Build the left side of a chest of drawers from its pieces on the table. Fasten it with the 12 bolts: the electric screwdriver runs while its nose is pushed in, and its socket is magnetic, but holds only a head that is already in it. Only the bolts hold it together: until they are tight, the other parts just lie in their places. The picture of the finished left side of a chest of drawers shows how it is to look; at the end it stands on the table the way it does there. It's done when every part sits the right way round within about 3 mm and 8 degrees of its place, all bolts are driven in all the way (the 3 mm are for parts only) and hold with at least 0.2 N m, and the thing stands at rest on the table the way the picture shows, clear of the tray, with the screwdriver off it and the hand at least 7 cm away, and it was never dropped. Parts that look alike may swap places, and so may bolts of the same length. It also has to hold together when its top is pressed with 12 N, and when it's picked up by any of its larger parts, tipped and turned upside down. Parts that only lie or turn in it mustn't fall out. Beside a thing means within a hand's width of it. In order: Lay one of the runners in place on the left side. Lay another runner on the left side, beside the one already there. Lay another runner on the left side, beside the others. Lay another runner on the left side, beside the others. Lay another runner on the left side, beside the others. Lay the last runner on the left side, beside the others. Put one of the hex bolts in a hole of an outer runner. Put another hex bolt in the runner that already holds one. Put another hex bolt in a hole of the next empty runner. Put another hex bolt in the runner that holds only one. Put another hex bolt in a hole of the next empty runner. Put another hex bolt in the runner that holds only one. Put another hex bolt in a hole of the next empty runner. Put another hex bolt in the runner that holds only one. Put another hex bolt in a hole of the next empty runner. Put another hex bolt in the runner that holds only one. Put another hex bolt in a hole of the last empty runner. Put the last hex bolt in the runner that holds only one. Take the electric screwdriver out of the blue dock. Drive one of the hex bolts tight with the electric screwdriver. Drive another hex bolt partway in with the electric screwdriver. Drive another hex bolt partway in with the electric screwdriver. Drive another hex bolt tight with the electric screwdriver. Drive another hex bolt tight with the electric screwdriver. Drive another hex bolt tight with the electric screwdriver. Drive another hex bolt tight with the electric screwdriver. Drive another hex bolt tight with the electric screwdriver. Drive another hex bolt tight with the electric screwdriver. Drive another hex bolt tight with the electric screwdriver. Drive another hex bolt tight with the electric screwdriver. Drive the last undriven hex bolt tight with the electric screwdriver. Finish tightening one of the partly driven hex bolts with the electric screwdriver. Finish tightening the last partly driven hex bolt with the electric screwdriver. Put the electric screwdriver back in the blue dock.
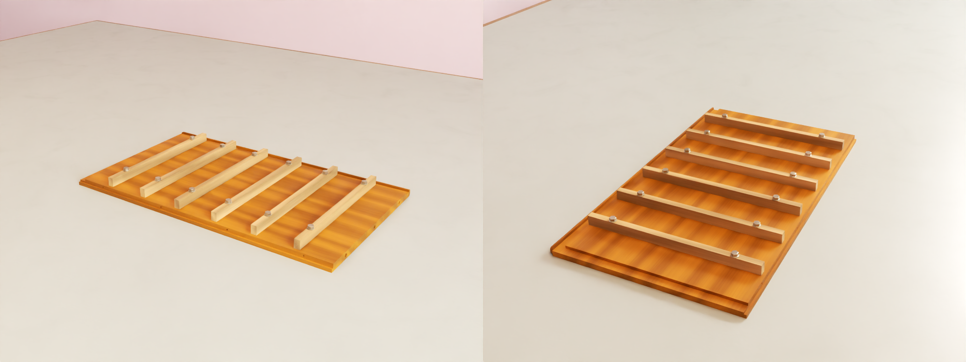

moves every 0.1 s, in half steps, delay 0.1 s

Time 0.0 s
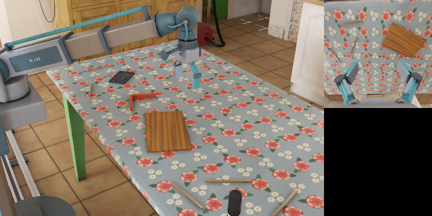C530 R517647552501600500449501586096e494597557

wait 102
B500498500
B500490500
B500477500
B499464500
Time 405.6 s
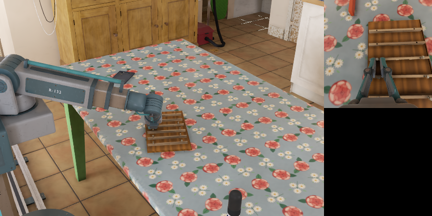C530 R483722600495579561600500508011e462671565

hold
hold
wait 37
R500492500
R500480500
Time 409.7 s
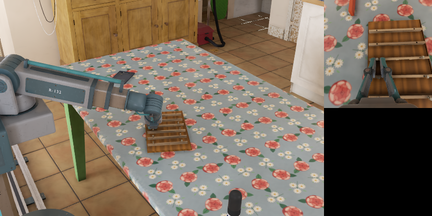C530 R483722600495579561600500508011e462671565

R496464509496496499500
R493452524491494496500
R484450547485488490500
R474454575479482485500
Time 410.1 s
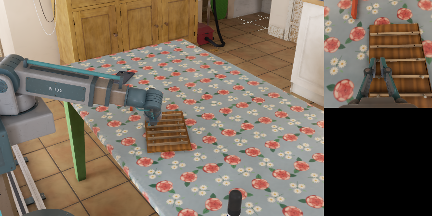C530 R483717601494580560600500510011e462666567

R466464593473476483500
R461474607469472481500
R459482613467470481500
R457490617467468481500
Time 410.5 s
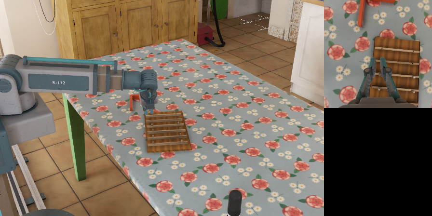C530 R478710615495588547597493523011e456657584

R457494617465468483500
R457498617467468484500
R457498617468468483500
R456498618469466481500
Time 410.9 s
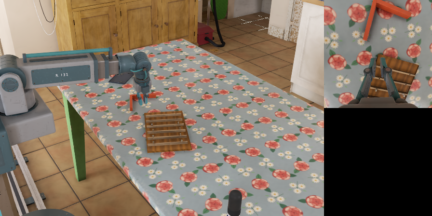C530 R471709634498596527590490542011e450652608

R453498619471466479500
R453500619472466478500
R452500618475466477500
R453502616476466476500
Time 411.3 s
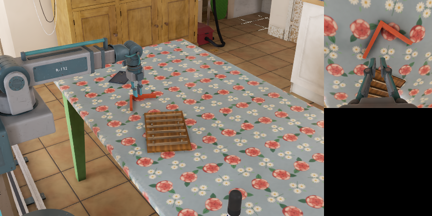C530 R464709654506599510579490560011e441650633

R453502616475466473500
R453502616476468471500
R453500616477468469500
R454502614479470468500
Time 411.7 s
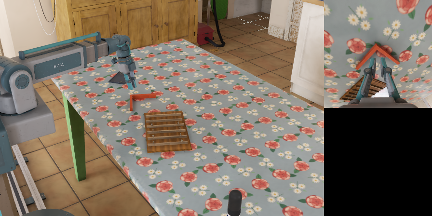C530 R456709674520598497564489576011e429651655

R455502613479470468500
R456504608480470466500
R455504603481472467500
R456504597480474469500
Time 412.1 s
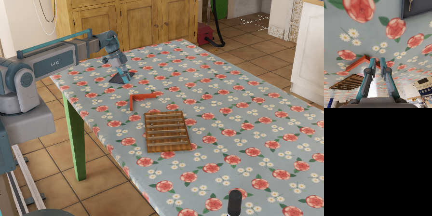C530 R448709692539592490548489587011e415655675

R459506589481476472500
R464512582481478472500
R467516575481480475500
R470522570482484477500
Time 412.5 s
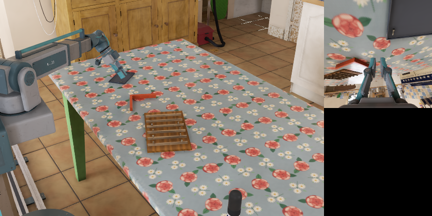C530 R442710708556582487533492594011e402660691

R475528560484486481500
R480534552487488484500
R485538538491492489500
R490542525493494493500
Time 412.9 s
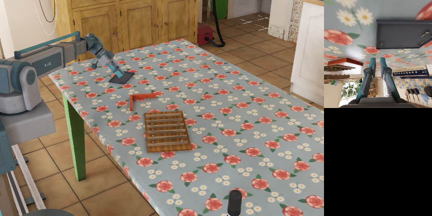C530 R437715718566573485525498597011e393668703

R496538512
R498532503
R502522501
R500512503
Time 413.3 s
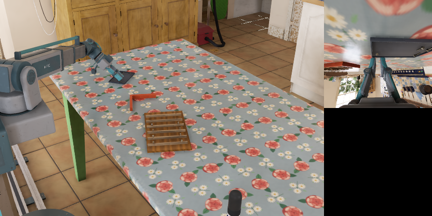C530 R436721722569570484522500598011e391675706

R501506506
R503504507
R503504507
R501504506
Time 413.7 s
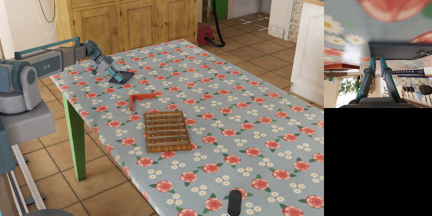C530 R436723722569570484522500598011e391676707

R502502504
hold
R502494501
R500484500
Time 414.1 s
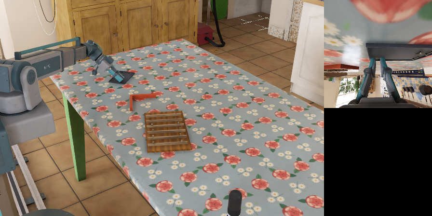C530 R437723723569570484522500598011e391677708

R500478500502500504500
R500478500502500511500
R503480500505500521500
R506484499506500526500
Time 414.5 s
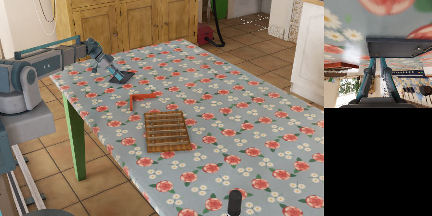C530 R437720723568572485522500598011e392674707

R506488499508500530500
R504490501508500530500
R504492501506500529500
R504492501504500525500
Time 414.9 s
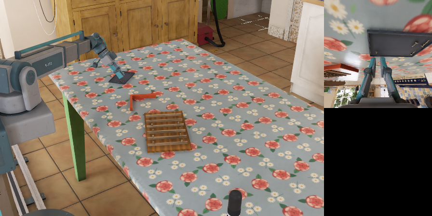C530 R437718723555582488522500598011e399667706

R503492500505500521500
R503496500503500517500
R501498498502500511500
hold
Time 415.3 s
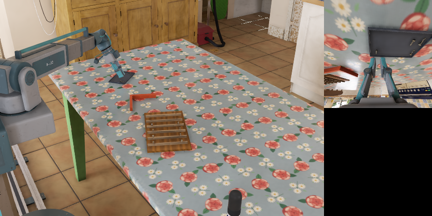C530 R438717723544589490522500598011e405662704

hold
hold
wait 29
R500500500500502497500
R500502500499504494500
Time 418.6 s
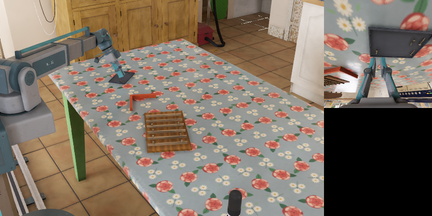C530 R438717723542590490522500598011e406662704

R497502500496506488500
R497504500494508481500
R496506499492510477500
R496508499491512474500
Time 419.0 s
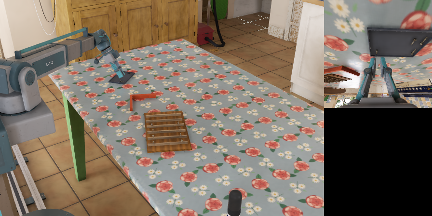C530 R438717723548587487526501597011e404663706

R496508499491512474500
R496508499492510473500
R496508499493510475500
R497510498493508478500
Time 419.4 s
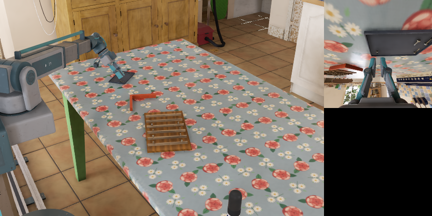C530 R437718723559578479532501595011e398668709

R498512499495506482500
R497518500496504488500
R500522500499504492500
R500524500
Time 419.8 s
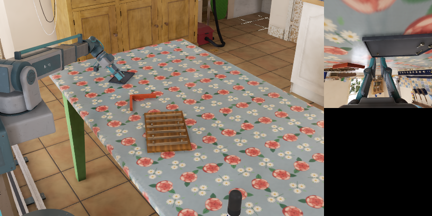C530 R437721723566571475535500594011e394674712

R502518501
hold
hold
R500502500
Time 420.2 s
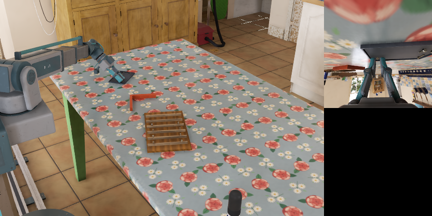C530 R437723723566570474536500593011e393677713

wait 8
R500500500500500500494
hold
hold
hold
hold
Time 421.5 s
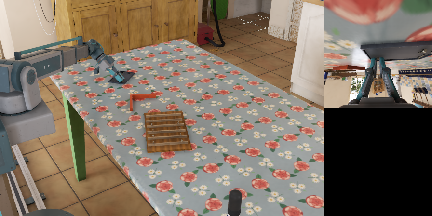C530 R437723723566570474536500593007e393677713

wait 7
R498494499
R498480499
R501464491502500501500
R513450478508502503500
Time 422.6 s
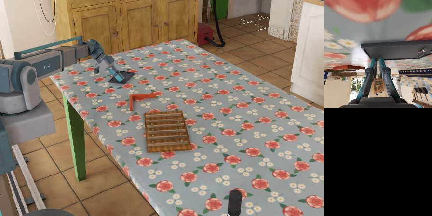C530 R437723723566570474536500593006e393677713

R528446456515506506500
R544450433525510510500
R556456417532512513500
R564466406538516515500
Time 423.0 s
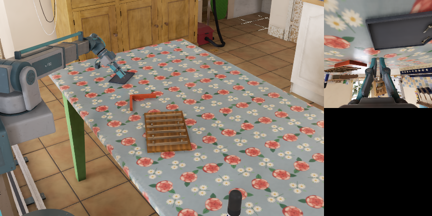C530 R440714717563574478539494592006e397667705

R569474402542516517500
R570484397542518517500
R571490396541518519500
R573492397541520519500
